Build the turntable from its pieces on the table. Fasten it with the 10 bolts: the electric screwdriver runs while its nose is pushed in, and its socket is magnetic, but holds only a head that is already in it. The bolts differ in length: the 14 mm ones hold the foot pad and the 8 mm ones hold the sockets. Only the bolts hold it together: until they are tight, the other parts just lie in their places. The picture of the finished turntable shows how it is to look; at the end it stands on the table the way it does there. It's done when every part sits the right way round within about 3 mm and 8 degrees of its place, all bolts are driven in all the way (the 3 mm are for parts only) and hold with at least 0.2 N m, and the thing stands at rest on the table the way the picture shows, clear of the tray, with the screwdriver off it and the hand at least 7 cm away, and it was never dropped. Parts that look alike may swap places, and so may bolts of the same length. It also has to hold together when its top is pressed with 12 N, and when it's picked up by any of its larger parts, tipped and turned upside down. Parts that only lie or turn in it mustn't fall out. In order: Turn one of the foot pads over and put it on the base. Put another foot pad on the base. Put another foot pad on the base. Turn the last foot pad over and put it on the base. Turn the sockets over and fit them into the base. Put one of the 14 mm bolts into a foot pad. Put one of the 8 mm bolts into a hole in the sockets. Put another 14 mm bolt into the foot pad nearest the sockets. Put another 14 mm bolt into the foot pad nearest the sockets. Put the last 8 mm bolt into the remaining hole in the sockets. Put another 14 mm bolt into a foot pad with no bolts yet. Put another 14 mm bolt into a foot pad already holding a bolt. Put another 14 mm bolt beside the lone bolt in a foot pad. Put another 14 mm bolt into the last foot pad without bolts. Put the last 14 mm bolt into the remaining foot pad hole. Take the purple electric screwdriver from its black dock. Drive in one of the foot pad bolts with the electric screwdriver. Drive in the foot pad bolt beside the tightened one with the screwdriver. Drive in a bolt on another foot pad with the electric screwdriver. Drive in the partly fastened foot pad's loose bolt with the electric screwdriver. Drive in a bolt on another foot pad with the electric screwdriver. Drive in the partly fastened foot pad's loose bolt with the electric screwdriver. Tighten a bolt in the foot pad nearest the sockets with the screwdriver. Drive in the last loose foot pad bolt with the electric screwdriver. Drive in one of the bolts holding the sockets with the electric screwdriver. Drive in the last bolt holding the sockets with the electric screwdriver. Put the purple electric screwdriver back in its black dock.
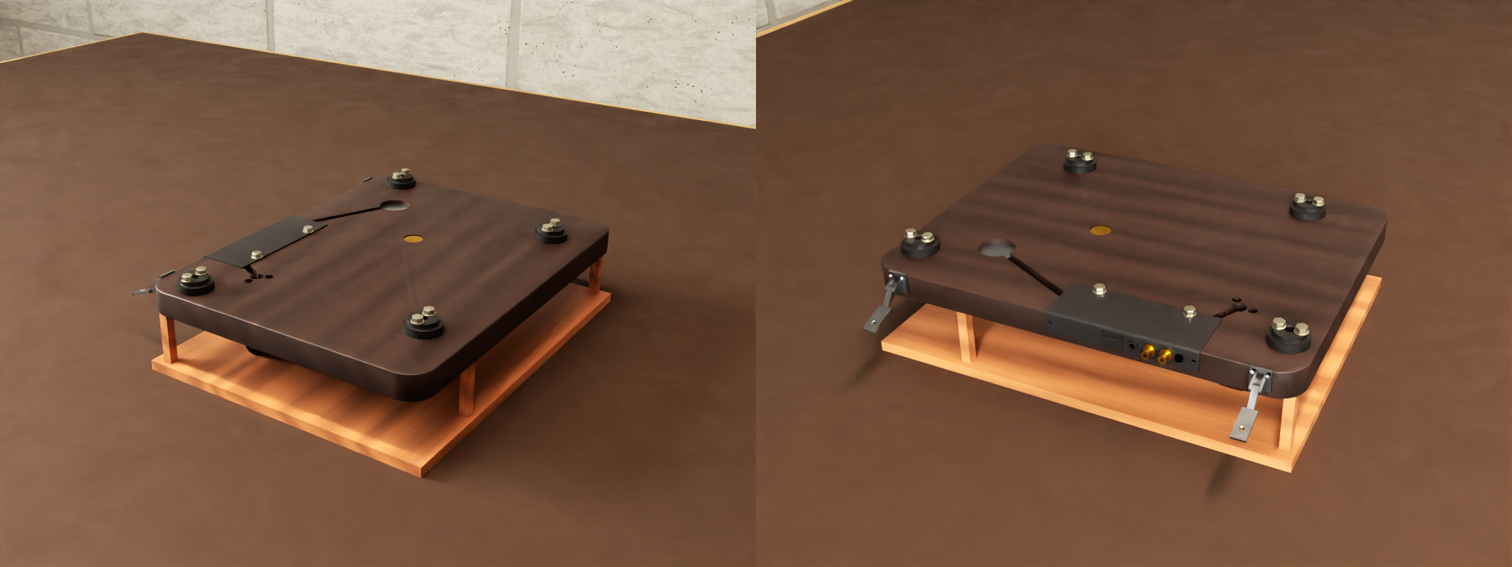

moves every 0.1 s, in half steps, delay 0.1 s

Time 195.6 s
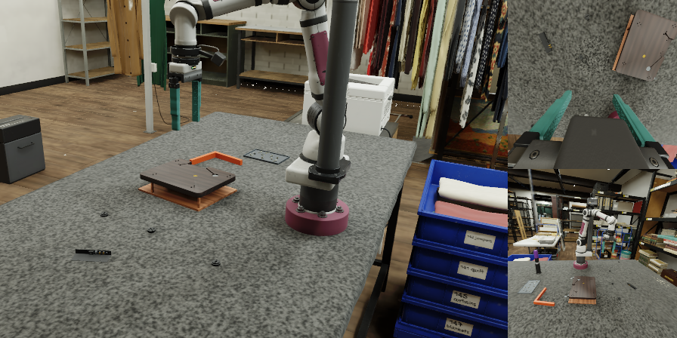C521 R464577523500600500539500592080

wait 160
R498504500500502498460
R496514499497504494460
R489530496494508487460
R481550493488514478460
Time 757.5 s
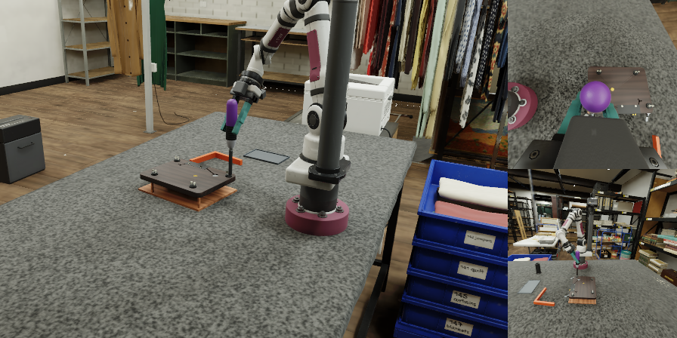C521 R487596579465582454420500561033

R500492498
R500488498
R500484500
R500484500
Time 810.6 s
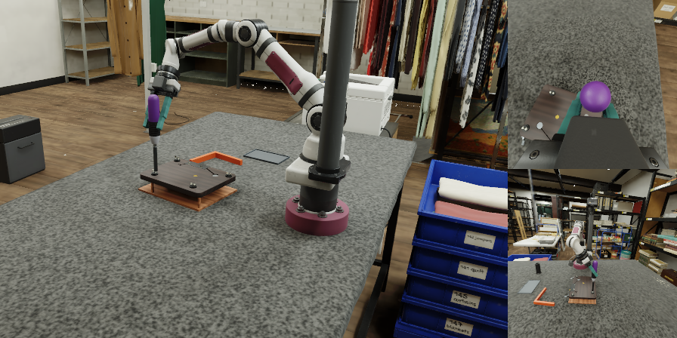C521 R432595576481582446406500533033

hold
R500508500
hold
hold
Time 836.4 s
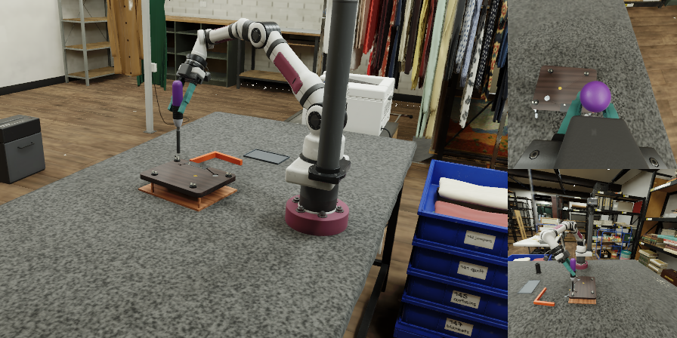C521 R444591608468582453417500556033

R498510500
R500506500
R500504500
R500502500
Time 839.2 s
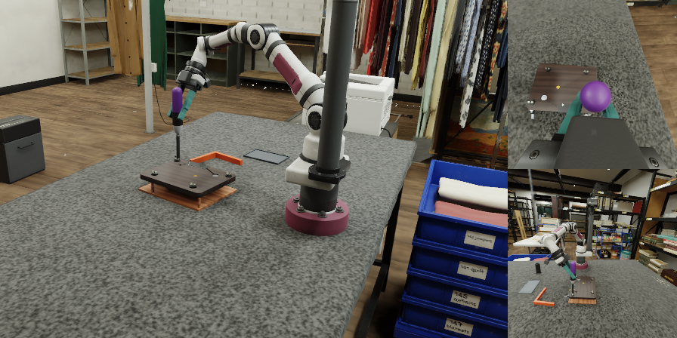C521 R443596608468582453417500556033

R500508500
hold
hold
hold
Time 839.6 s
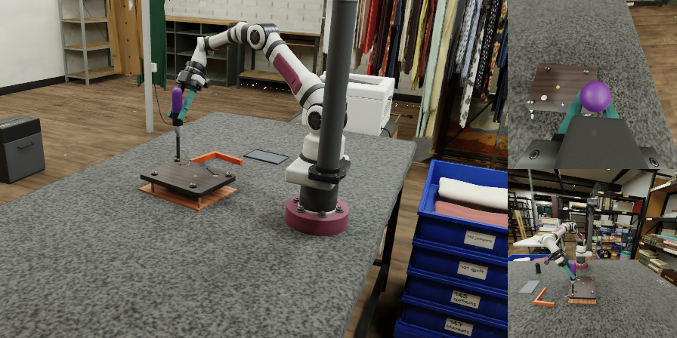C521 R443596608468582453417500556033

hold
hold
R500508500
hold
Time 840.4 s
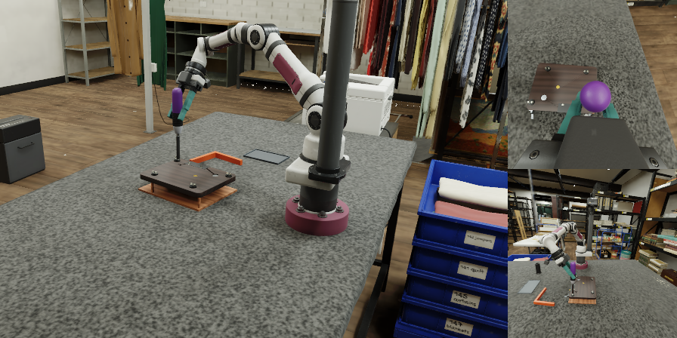C521 R443596608468582452417500556033

R500508500
hold
hold
hold
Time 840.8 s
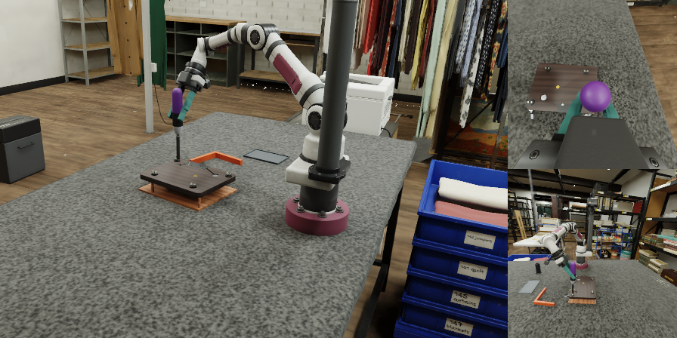C521 R443596608468582452417500556033

hold
hold
R500508500
hold
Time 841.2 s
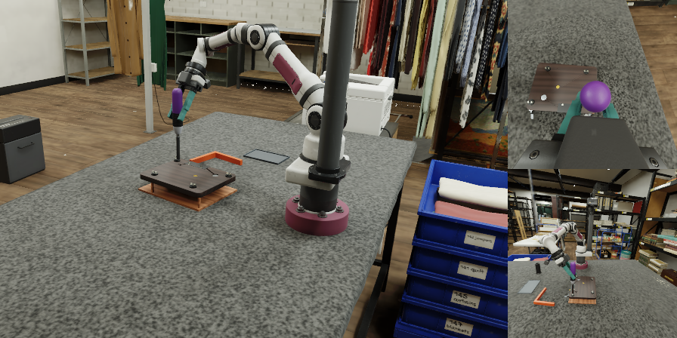C521 R443596608468582452417500556033

hold
hold
hold
hold
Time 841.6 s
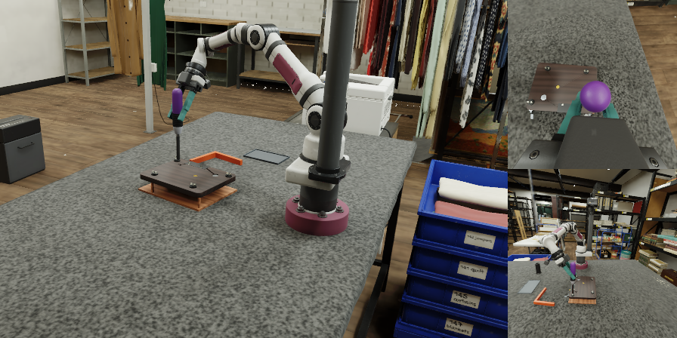C521 R443596608468582452417500556033

R498506500500502500500
hold
hold
hold
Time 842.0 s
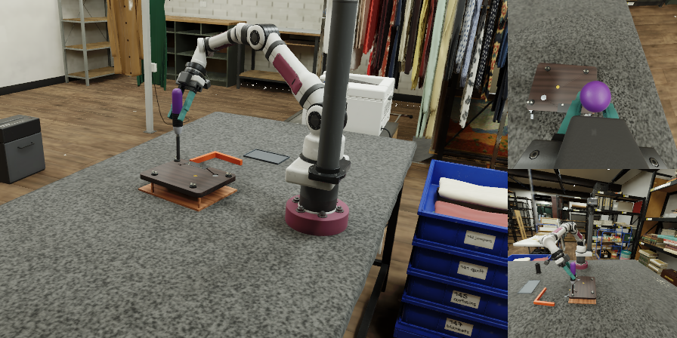C521 R443596608468582453417500556033

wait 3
R500502500500498500500
R500498500500496500500
R500496500500494502500
R500492500
R500486500
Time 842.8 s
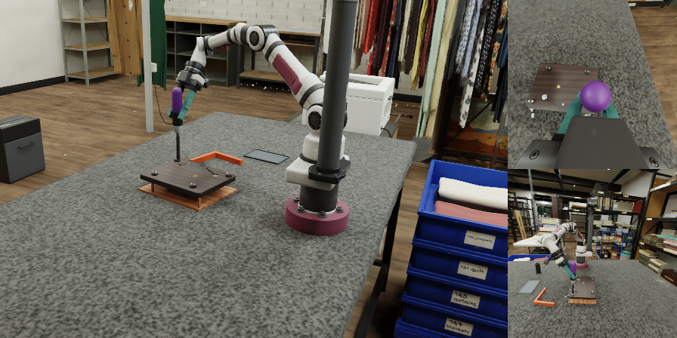C521 R443596608469582452416500554033

R500482500
R500486500
hold
hold
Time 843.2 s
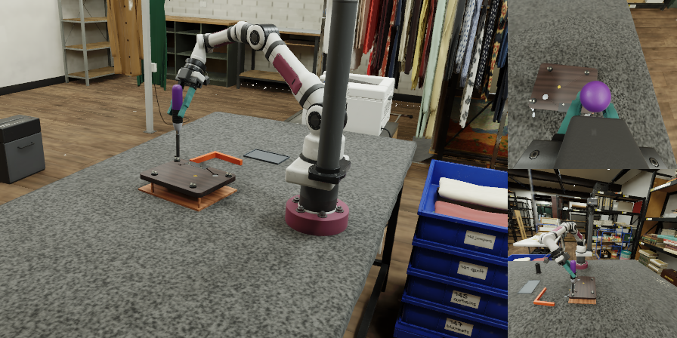C521 R443593608469582452416500554033

hold
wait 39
R496498503
R491498508
R489498508
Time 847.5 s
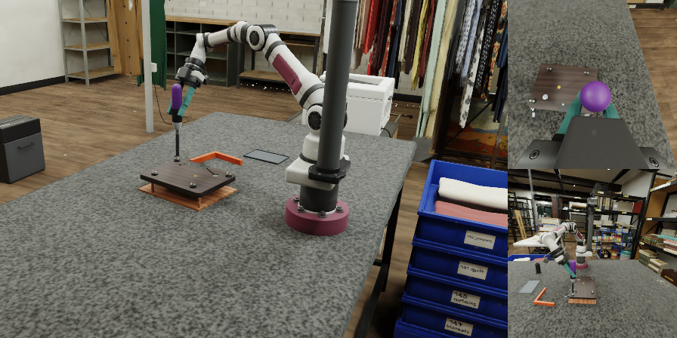C521 R442593608469582452416500554033

R491500508500500500500
R495498505
R496498503
R498500502
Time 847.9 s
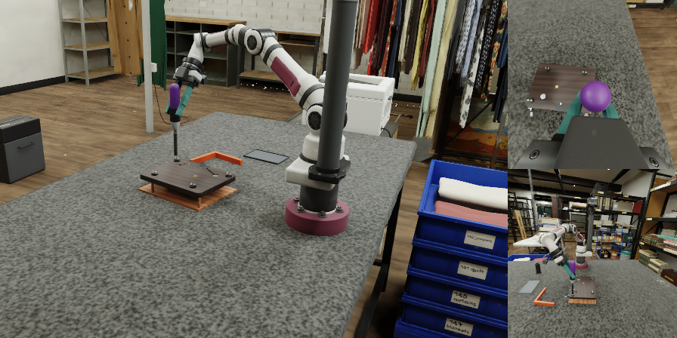C521 R441593609469582452416500554033

R500504502
R500504500
R500504500
R500504500
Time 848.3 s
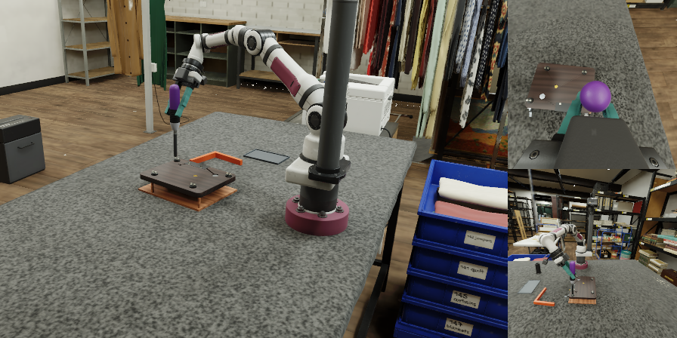C521 R441594609469582451416500554033

R500506500
hold
R502504500
R502506500
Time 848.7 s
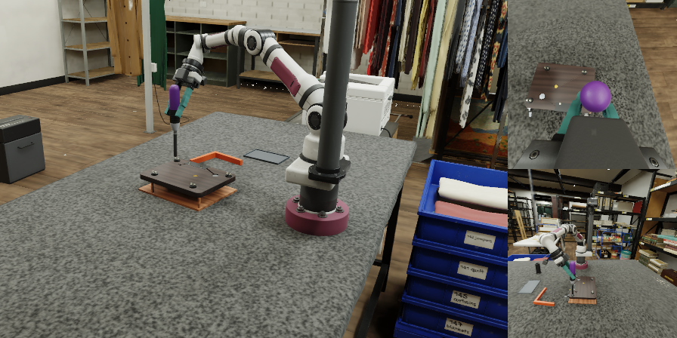C521 R441594609469582451416500554033

R502508500
R500510500
R500512500
hold
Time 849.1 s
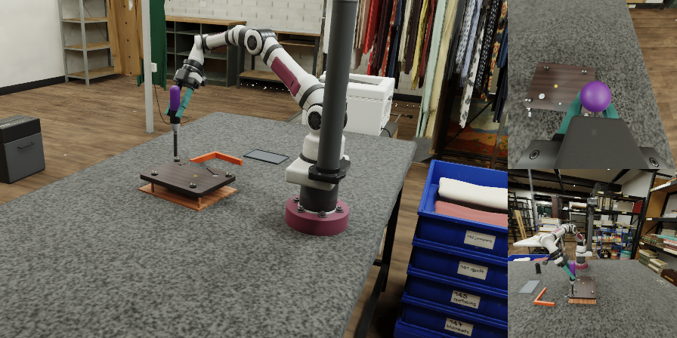C521 R441595609469582451416500554033

hold
hold
R500508500
hold
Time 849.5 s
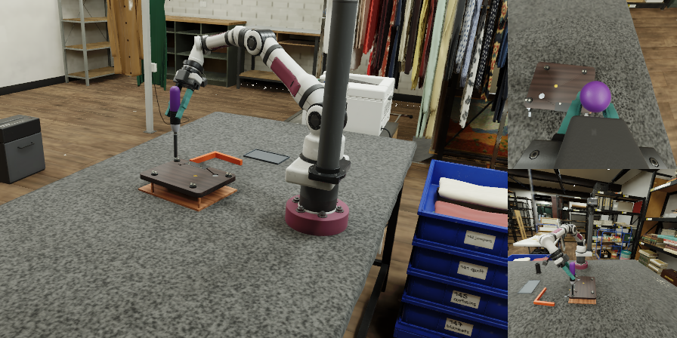C521 R441595609469582451416500554033

hold
hold
hold
hold
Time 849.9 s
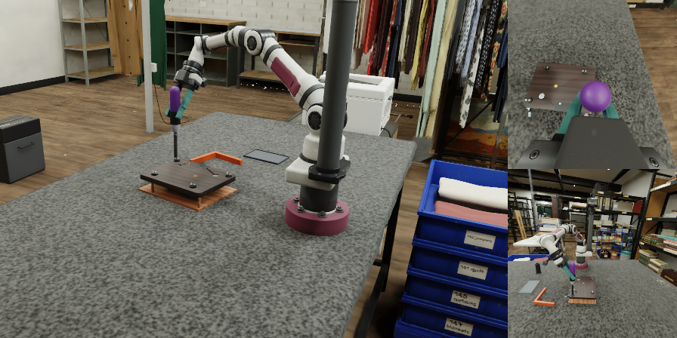C521 R441595609469582451416500554033

R500508500
hold
hold
hold
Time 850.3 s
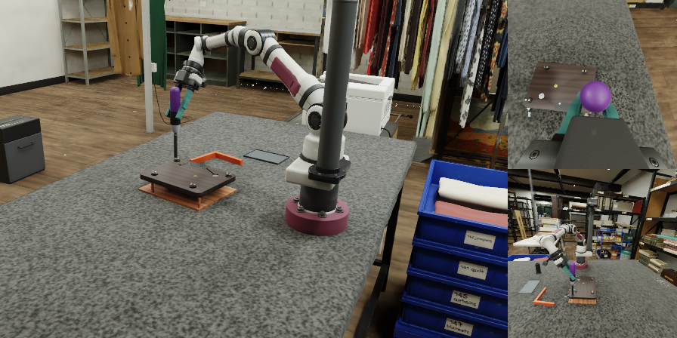C521 R441596609469582451416500554033

hold
hold
R500508500
hold
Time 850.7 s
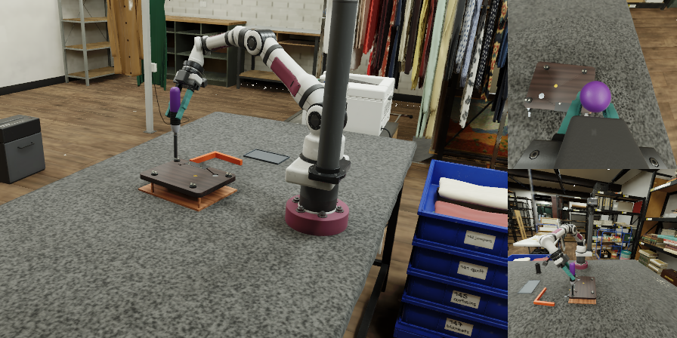C521 R441596609469582451416500554033

hold
hold
hold
hold
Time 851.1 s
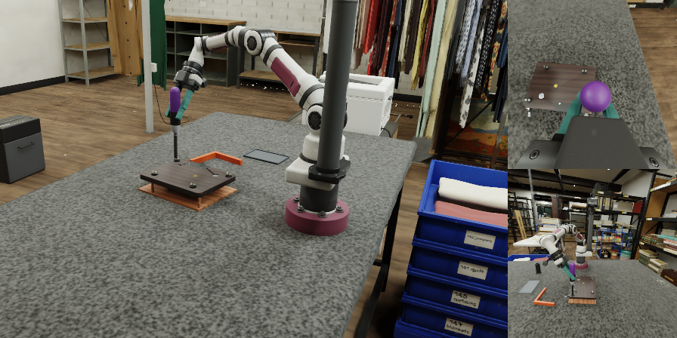C521 R441596609469582451416500554033

R500508500
hold
hold
hold
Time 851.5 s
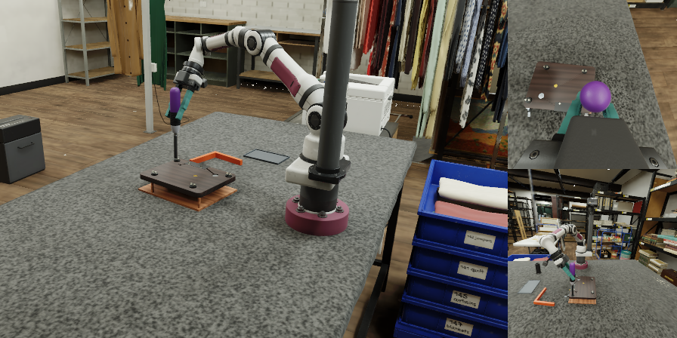C521 R441596609469582451416500554033

hold
R500508500
hold
hold
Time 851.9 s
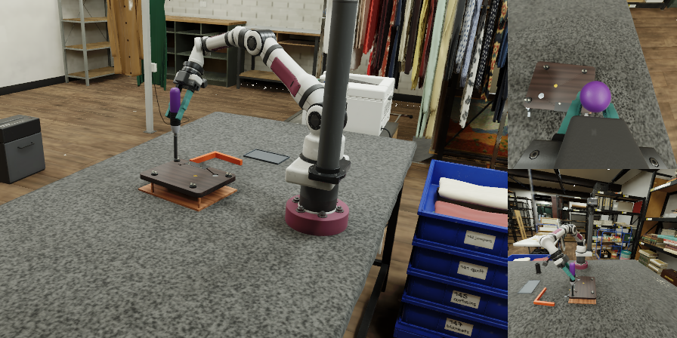C521 R441596609469582451416500554033

hold
hold
R500508500
hold
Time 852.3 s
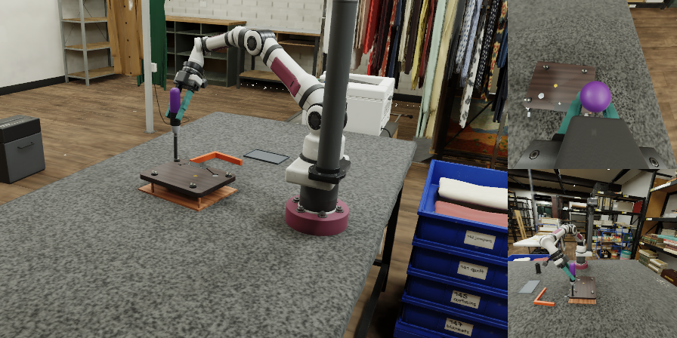C521 R441596609469582451416500554033

hold
hold
hold
hold
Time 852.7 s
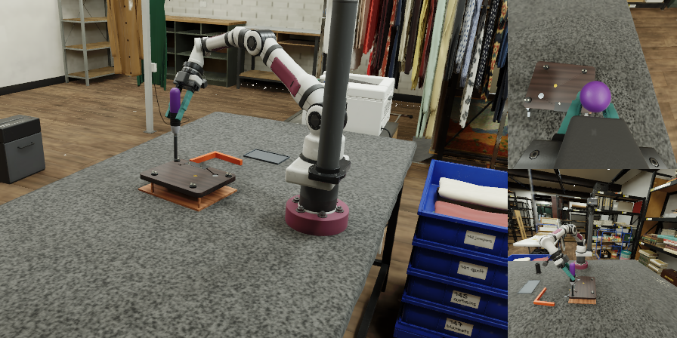C521 R441596609469582451415500553033

hold
hold
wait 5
R500504500502498500500
R500500500502496500500
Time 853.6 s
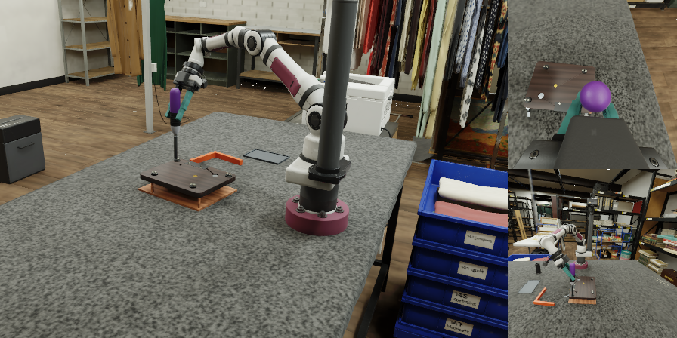C521 R441596609469582451416500554033

R500496500500494500500
R500492500
R500490500500498500500
R500486500
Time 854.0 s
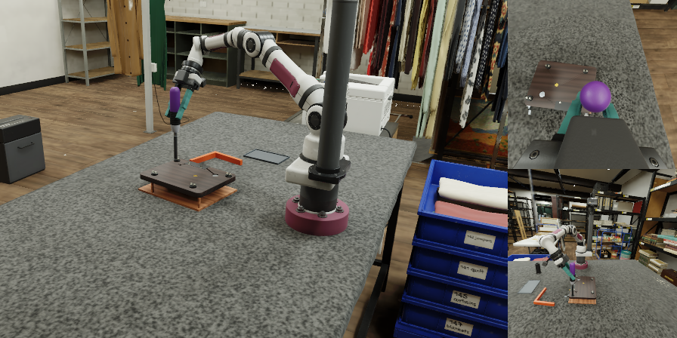C521 R441595609471582451414500551033

hold
R500496500
hold
hold
hold
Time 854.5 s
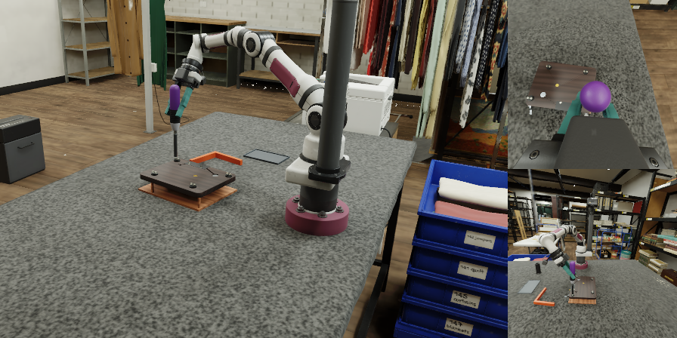C521 R441594609471582450414500551033

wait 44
R502494502
R508490501498500502500
R523484504493500505500
R540480508487500508500
R556484511480502513500
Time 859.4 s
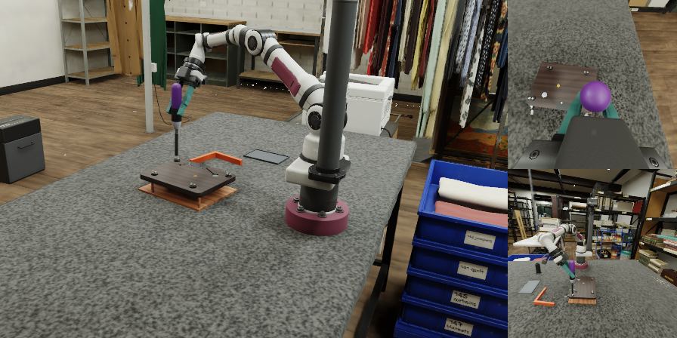C521 R444592610468579448414499551033

R569494511473504519500
R566504510471506519500
R556512507476506516500
R537514504484506511500
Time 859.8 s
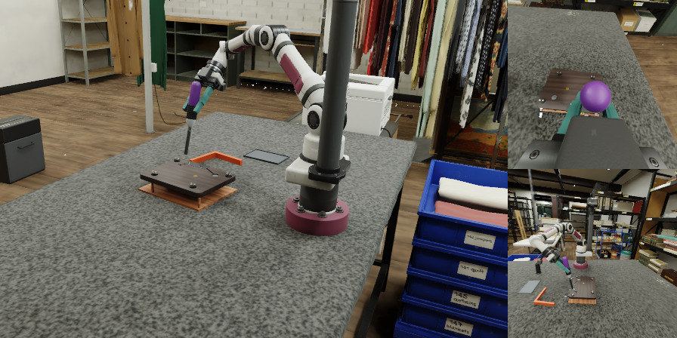C521 R457591612456564436416498555033

R520510501491504506500
R508506499496500501500
hold
hold
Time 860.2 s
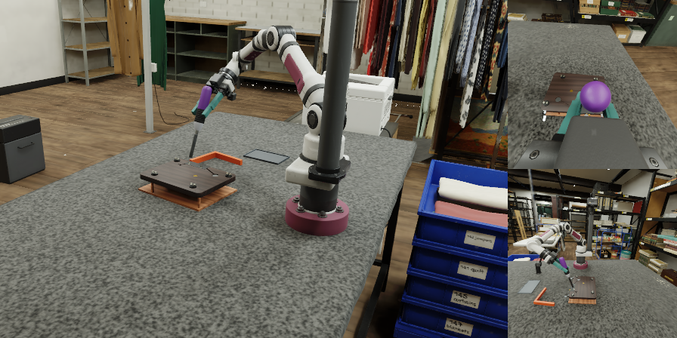C521 R461593612453558434417498556033

hold
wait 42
R500502500
R498504500
R498508498
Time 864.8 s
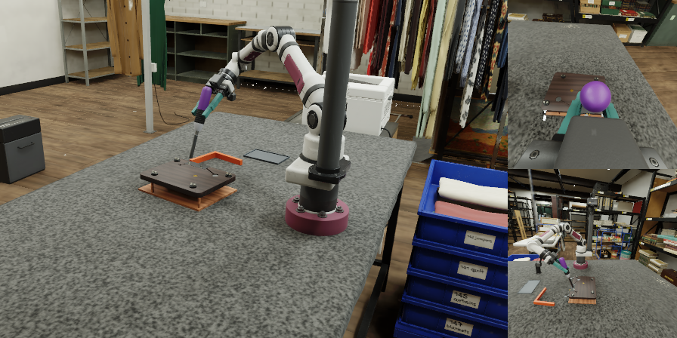C521 R461594612453558434417498556033

R497510496
R497510496
R498506498
hold
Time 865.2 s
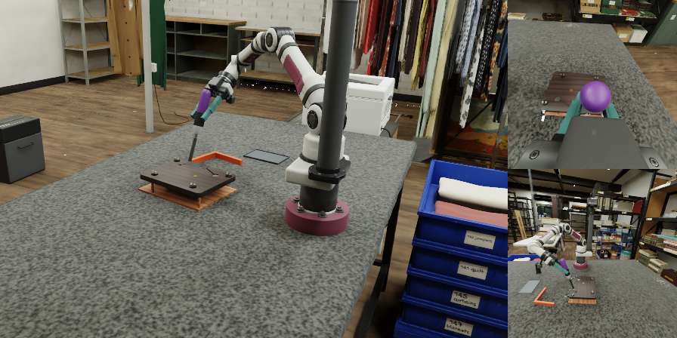C521 R461596611453558434417498556033

R500502500
R500504498
R498504498
R498504500
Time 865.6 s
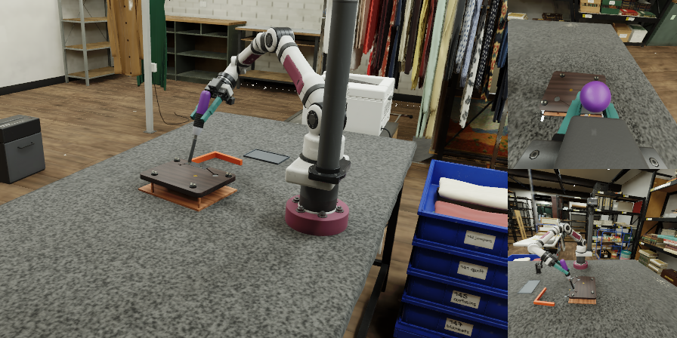C521 R460597611453558434417498556033

R500504500
R500502498
R497500494504500497500
R492498489507500495500
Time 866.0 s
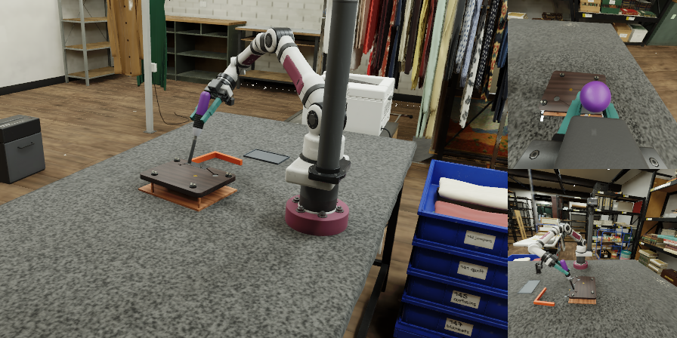C521 R460597611454559434417498556033

R488498486511500492500
R485498482515500490500
R485498480515500490500
R484498478516500489500
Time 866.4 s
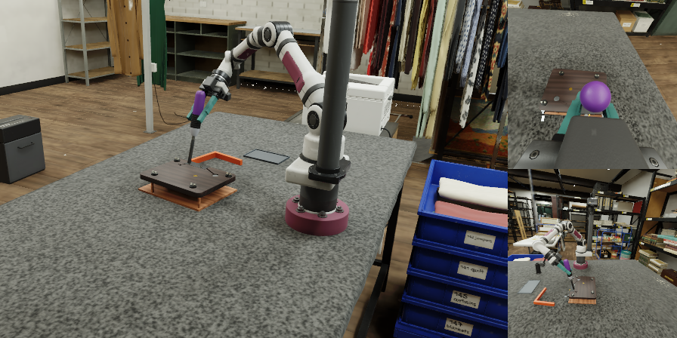C521 R457597607459569440417499556033

R484500478516500489500
R485500480515500490500
R485500482515500490500
R487502484513500490500
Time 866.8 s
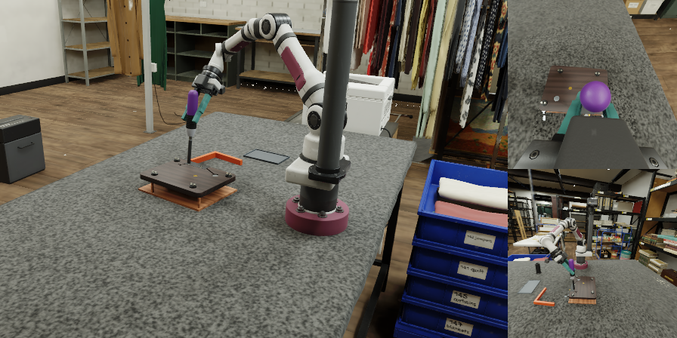C521 R454596603465579449417500556033

R492502489509500494500
R497504494
R498506498
R500508500500500500500
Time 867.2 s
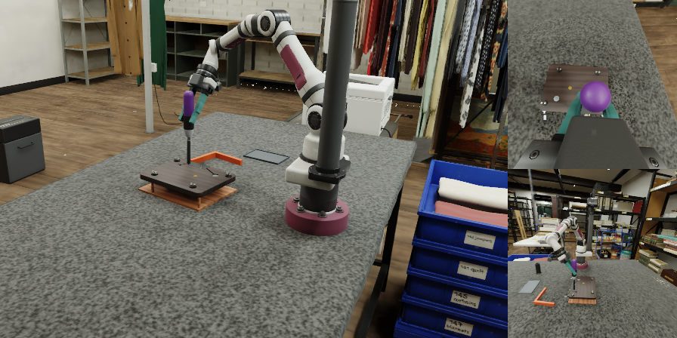C521 R453597601468582452417500556033

R500508500
R500508500
hold
hold
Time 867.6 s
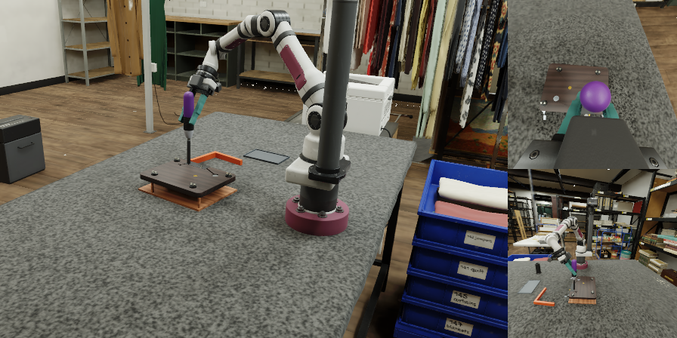C521 R453597601468582452417500556033

R500506500
hold
hold
R500506500
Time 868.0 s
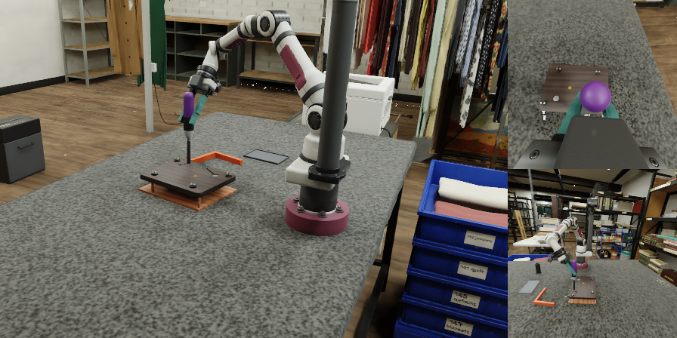C521 R453597601468582452417500556033

hold
hold
R500506500
hold
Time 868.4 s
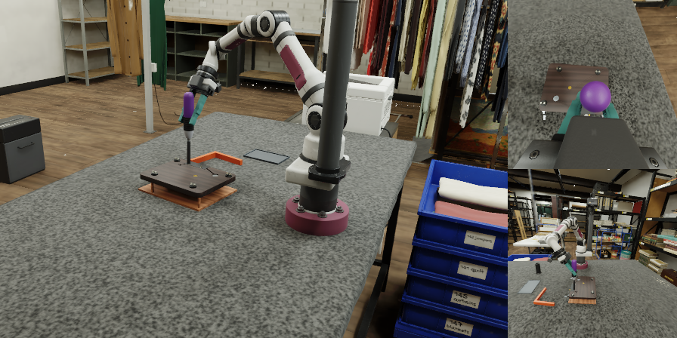C521 R453598601468582452417500556033

R500508500
hold
hold
hold
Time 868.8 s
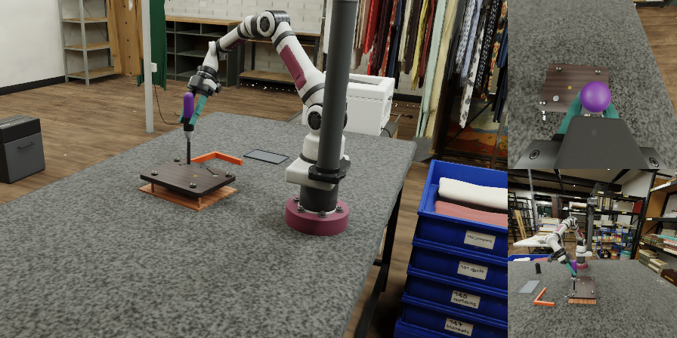C521 R453598601468582452417500556033

hold
hold
hold
R500506500
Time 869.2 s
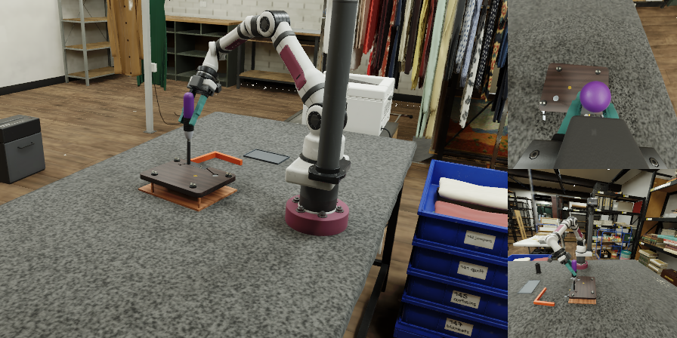C521 R453598601468582452417500556033

hold
R500506500
hold
hold
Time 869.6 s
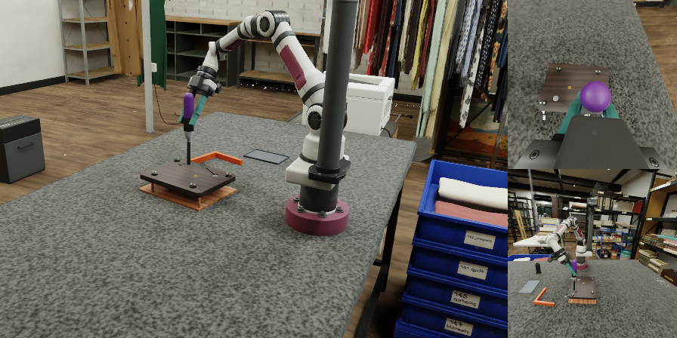C521 R453598601468582452417500556033

R500506500
hold
hold
R500506500
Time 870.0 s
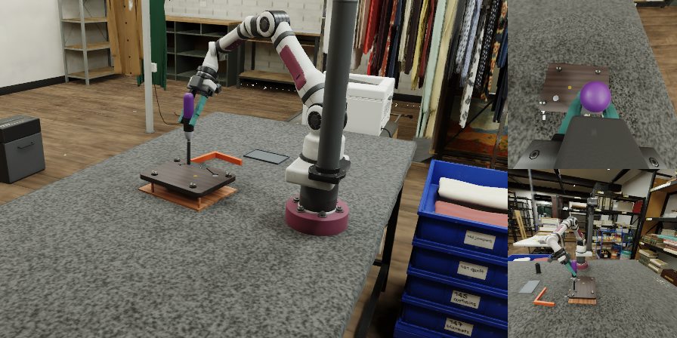C521 R453598601468582452417500556033

hold
hold
hold
hold
